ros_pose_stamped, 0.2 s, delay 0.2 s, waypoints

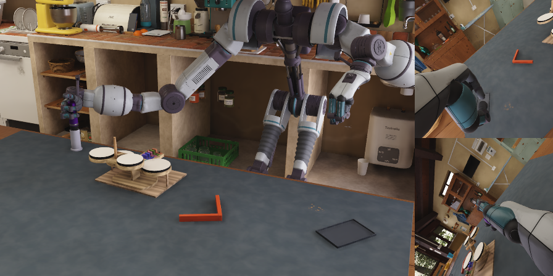R 728 -599 937, 15 99 0, 99 -15 -2, 0, tips 84 118 98, 33 100 130, 7 105 138. L 690 400 1036, 0 0 -100, -99 17 0, 0, tips 24 -44 134, 27 -72 135, 9 -54 93. Base. Camera 2140 709 1547, -82 -44 -37, -47 88 0
right_pose: {position: {x: 0.7284, y: -0.5988, z: 0.9365}, orientation: {x: -0.542, y: -0.455, z: -0.531, w: 0.466}}
right_gripper: {position: 0.0000}
right_thumb: {thumb_x: 0.0837, thumb_y: 0.1177, thumb_z: 0.0984}
right_index: {index_x: 0.0330, index_y: 0.1004, index_z: 0.1301}
right_middle: {middle_x: 0.0071, middle_y: 0.1055, middle_z: 0.1378}
left_pose: {position: {x: 0.6897, y: 0.4003, z: 1.0362}, orientation: {x: -0.644, y: 0.765, z: 0.000, w: 0.001}}
left_gripper: {position: 0.0000}
left_thumb: {thumb_x: 0.0245, thumb_y: -0.0440, thumb_z: 0.1335}
left_index: {index_x: 0.0270, index_y: -0.0722, index_z: 0.1354}
left_middle: {middle_x: 0.0087, middle_y: -0.0543, middle_z: 0.0925}
base: {forward: 0.0000, left: 0.0000, turn_left: 0.000}

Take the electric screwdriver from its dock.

right_pose: {position: {x: 0.7284, y: -0.5988, z: 0.9358}, orientation: {x: -0.543, y: -0.456, z: -0.530, w: 0.465}}
right_thumb: {thumb_x: 0.0832, thumb_y: 0.1175, thumb_z: 0.0988}
right_index: {index_x: 0.0331, index_y: 0.0969, index_z: 0.1286}
right_middle: {middle_x: 0.0071, middle_y: 0.1015, middle_z: 0.1358}
left_pose: {position: {x: 0.6906, y: 0.3998, z: 1.0353}, orientation: {x: -0.641, y: 0.767, z: 0.001, w: 0.005}}
left_thumb: {thumb_x: 0.0247, thumb_y: -0.0444, thumb_z: 0.1328}
left_index: {index_x: 0.0270, index_y: -0.0716, index_z: 0.1352}
left_middle: {middle_x: 0.0087, middle_y: -0.0543, middle_z: 0.0926}
base: {forward: -0.0002, left: 0.0002, turn_left: 0.000}
